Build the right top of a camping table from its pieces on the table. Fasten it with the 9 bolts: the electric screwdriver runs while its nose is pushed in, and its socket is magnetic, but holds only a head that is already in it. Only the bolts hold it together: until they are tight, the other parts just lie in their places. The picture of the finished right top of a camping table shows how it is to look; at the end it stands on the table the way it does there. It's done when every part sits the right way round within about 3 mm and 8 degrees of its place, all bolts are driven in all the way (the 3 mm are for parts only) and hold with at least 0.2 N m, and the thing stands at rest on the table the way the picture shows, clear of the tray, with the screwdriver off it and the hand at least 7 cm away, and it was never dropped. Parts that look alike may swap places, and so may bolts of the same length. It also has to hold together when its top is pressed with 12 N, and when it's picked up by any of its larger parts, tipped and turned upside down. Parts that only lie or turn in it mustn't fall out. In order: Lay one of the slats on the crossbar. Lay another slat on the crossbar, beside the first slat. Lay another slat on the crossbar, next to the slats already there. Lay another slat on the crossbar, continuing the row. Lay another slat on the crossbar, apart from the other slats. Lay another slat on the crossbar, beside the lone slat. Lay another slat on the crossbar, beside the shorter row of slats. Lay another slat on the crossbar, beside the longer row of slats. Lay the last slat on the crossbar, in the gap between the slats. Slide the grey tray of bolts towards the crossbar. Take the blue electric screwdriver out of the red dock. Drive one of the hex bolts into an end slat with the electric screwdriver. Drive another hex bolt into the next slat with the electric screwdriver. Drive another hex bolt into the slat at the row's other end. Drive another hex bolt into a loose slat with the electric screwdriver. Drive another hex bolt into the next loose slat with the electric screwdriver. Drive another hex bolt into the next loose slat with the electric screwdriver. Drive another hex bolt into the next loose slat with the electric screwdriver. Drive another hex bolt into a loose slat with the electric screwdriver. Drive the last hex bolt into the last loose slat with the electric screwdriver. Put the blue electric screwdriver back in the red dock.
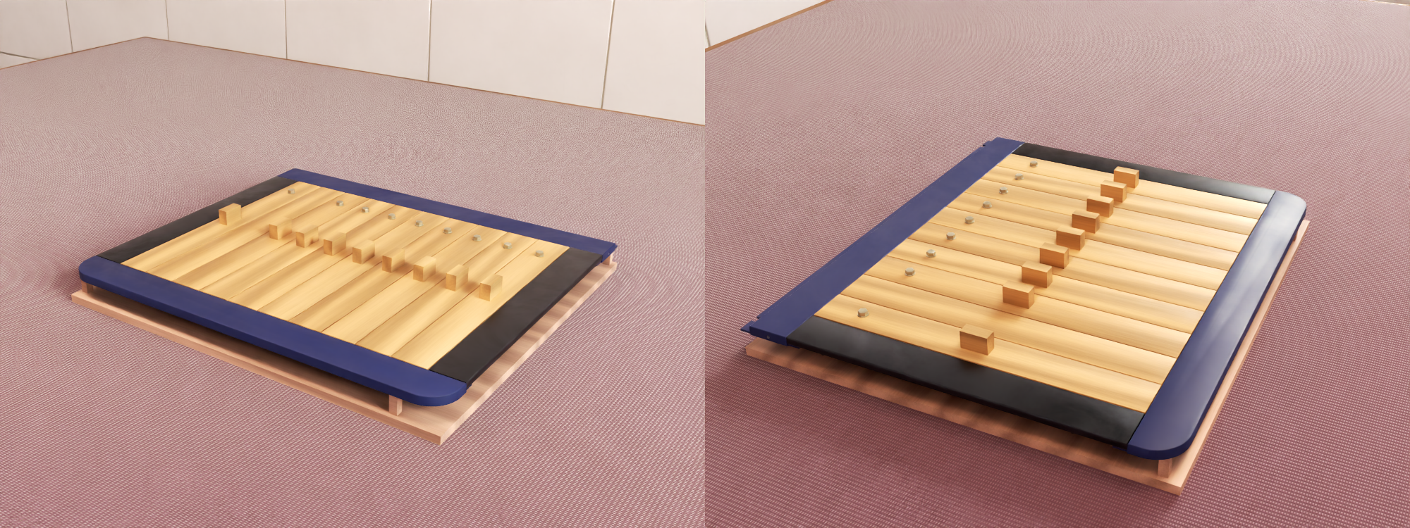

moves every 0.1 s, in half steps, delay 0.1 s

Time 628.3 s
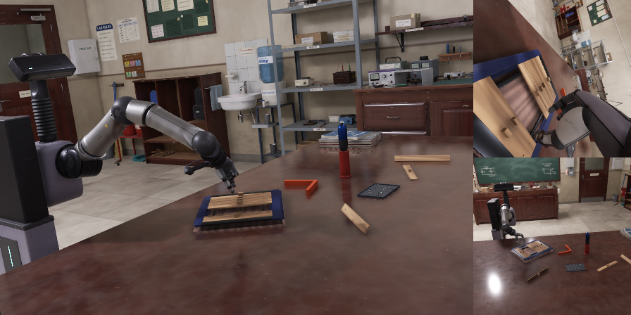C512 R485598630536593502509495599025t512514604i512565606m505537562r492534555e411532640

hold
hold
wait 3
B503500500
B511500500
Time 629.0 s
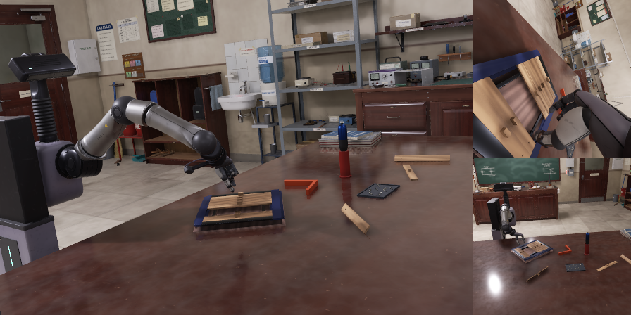C512 R485598630536593502509494599025t512514604i512565606m505537562r492534555e411532640

B522500501
B533500501
R502500508 B543500501
B551499502
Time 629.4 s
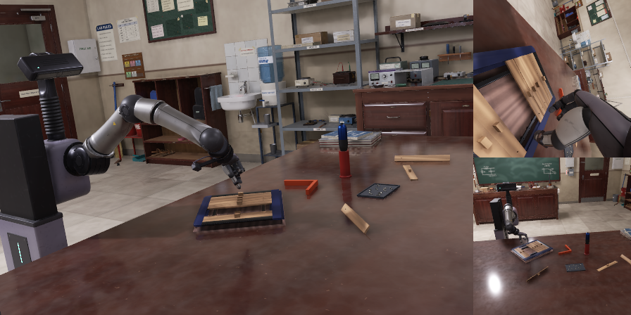C512 R491598638536593502509494599025t512514604i512565606m505537562r492534555e416532647

B558499502
B563500502
B566500502
B567500503
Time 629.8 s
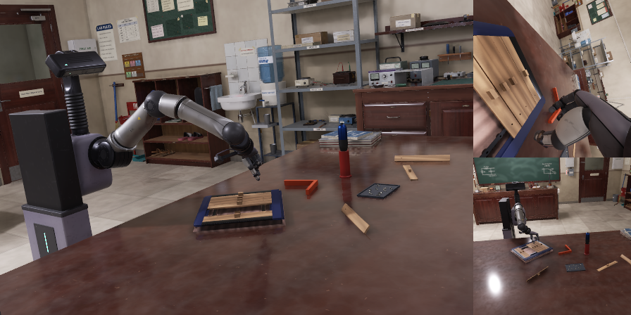C512 R508598659536593502508494600025t512514604i512565606m505537562r492534555e432532667

B566500502
B562499502
B558499502
B551500502
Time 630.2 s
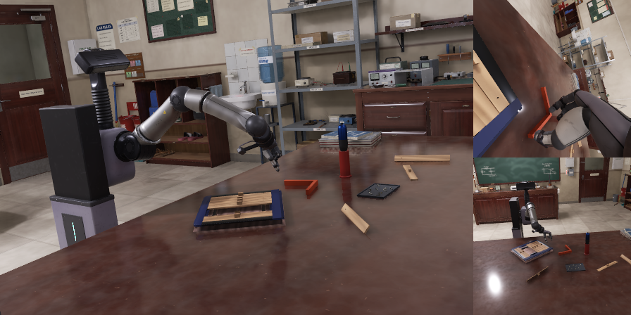C512 R526598682536593502507495600025t512514604i512565606m505537562r492534555e450532689

B543500501
B534500501
B524500501
B513500501
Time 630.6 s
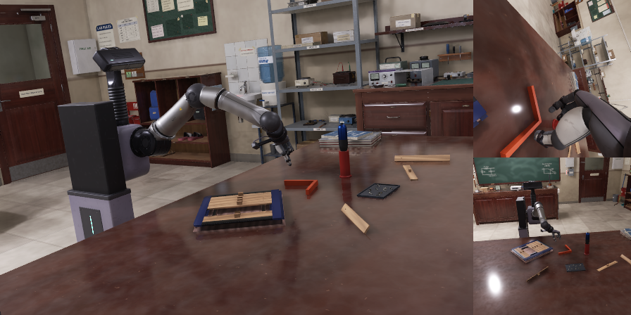C512 R537598697536593503507495600025t512514604i512565606m505537562r492534555e462532705

hold
hold
hold
hold
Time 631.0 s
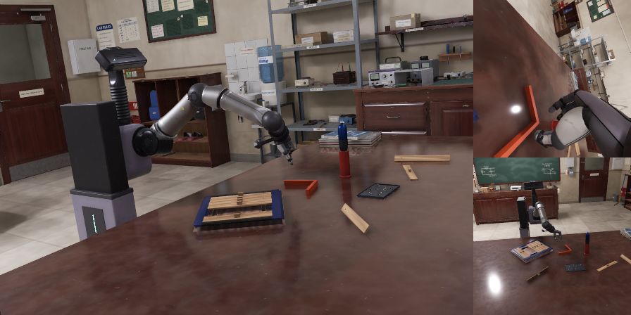C512 R538598698536593503507494600025t512514604i512565606m505537562r492534555e465532707

hold
hold
hold
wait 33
B500499500
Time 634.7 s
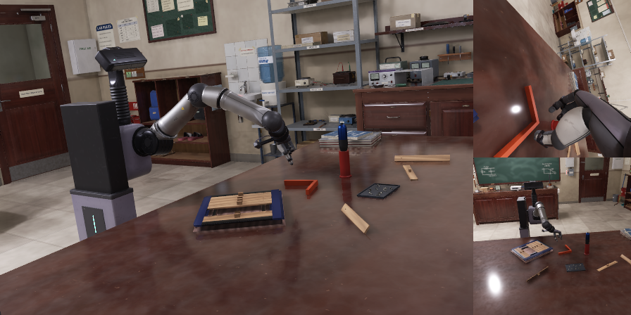C512 R538598698536593503507494600025t512514604i512565606m505537562r492534555e465532707

B500493500
B500485499
B500483499
B500490500
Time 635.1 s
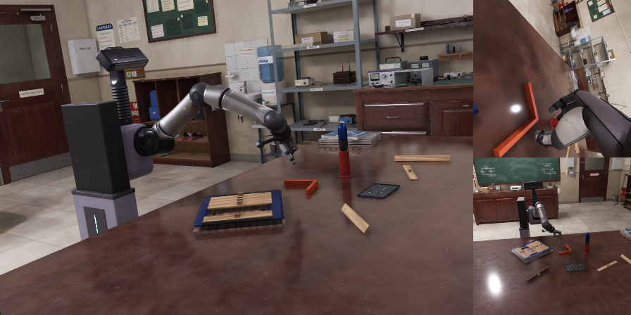C512 R541598695536593503507494600025t512514604i512565606m505537562r492534555e467532705

hold
hold
hold
hold
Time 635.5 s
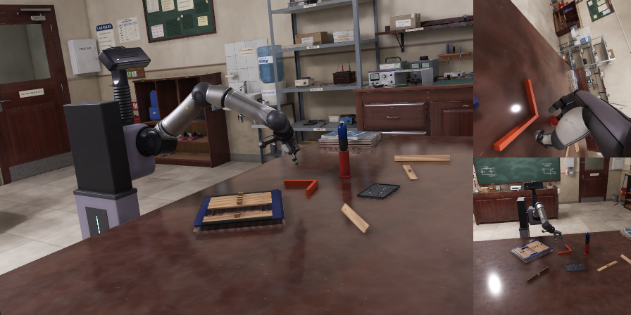C512 R542597695537593503507495600025t512514604i512565606m505537562r492534555e469532704

hold
hold
hold
hold
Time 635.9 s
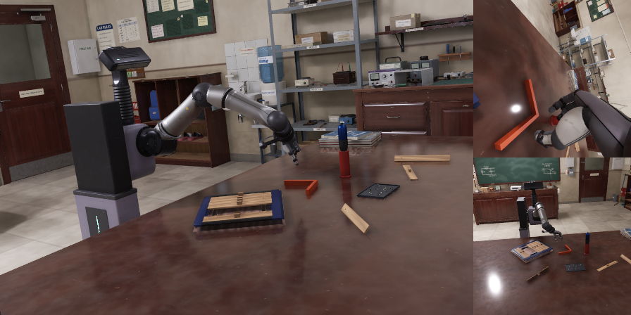C512 R543598695536593503507494600025t512514604i512565606m505537562r492534555e469532704

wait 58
R503502494500506500500
R511508480501514497500
R523518464500524496500
R536526447500536493500
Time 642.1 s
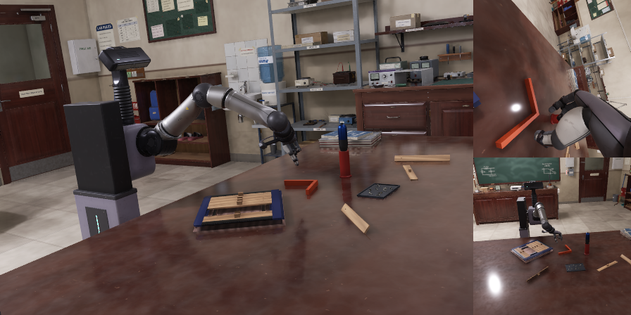C512 R543598693536593502509494599025t512514604i512565606m505537562r492534555e469532704

R544530433499544491500
R546532424501548490500
R543530419499550491500
R540528414499550491500
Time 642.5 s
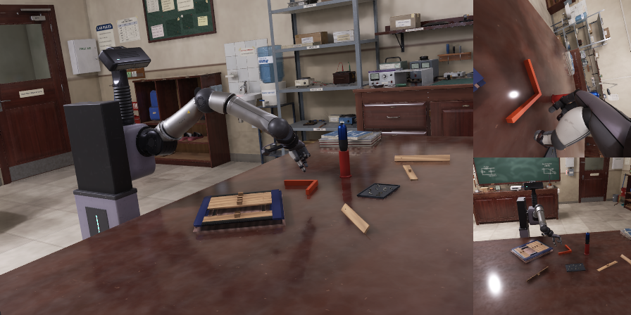C512 R550603684540592494530493595025t512514604i512565606m505537562r492534555e471537700

R540524410497552490500
R541520404497552490500
R551512405494550490500
R565500413490548487500
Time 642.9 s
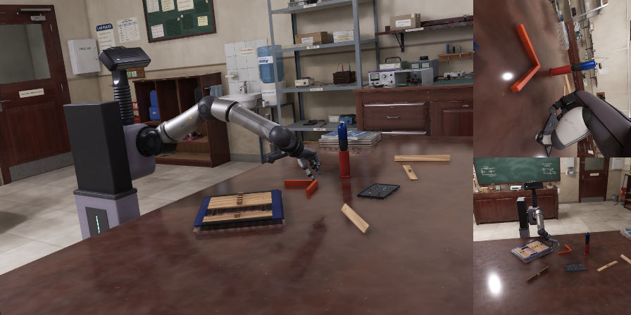C512 R557607669540590482555491583025t512514604i512565606m505537562r492534555e473544697

R571494424490548483500
R567494436491548480500
R552498442493546476500
R538502443497546474500
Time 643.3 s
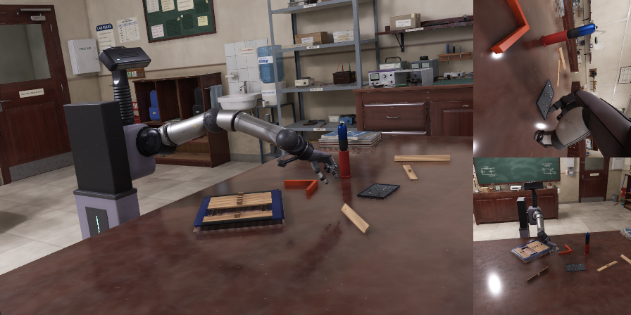C512 R568608656540586468575490566025t512514604i512565606m505537562r492534555e477555695

R525506439498546476500
R514512436500546477500
R504514435500548479500
R494516434500548479500
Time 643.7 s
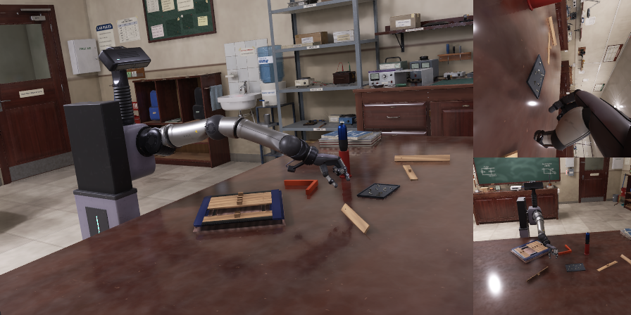C512 R573609646541580456587480545025t512514604i512565606m505537562r492534555e477561693

R488518435501548481500
R485524435502546483500
R485532446502538487500
R489540465499524491500
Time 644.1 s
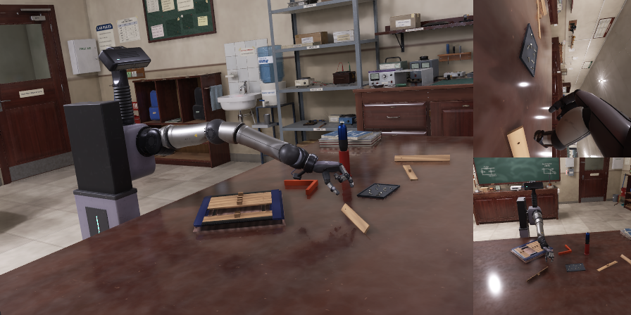C512 R572612635537576447593470521025t512514604i512565606m505537562r492534555e477565692

R492534482
hold
hold
hold
